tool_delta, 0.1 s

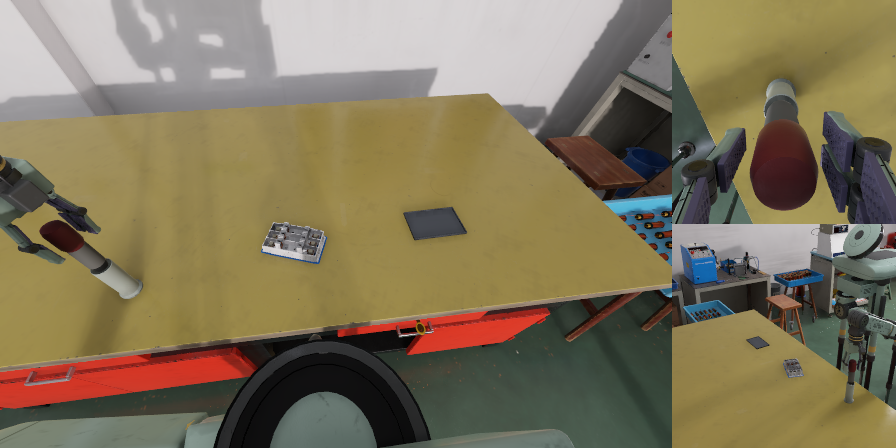R -473 379 275, -1 100 1, 20 -1 98, 57. Base. Camera 572, 0 77 63, 100 0 0

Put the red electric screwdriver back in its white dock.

R500500499500500500499 B500500500
